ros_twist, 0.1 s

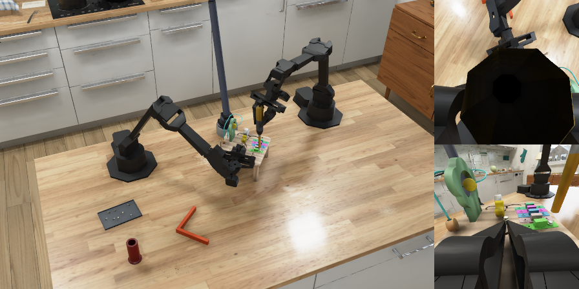R 269 -44 115, -73 64 -23, 66 75 -2, 2. L 306 7 254, 15 -42 -90, -93 -37 2, 28. Camera 1589 -671 1310, -73 28 -63, 37 93 -1

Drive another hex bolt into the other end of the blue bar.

right_twist: {linear: {x: 0.000, y: 0.000, z: 0.000}, angular: {x: 0.00, y: 0.00, z: 0.00}}
right_gripper: {position: 0.000}
left_twist: {linear: {x: -0.012, y: -0.018, z: 0.052}, angular: {x: -0.01, y: -0.01, z: 0.22}}
left_gripper: {position: 0.023}
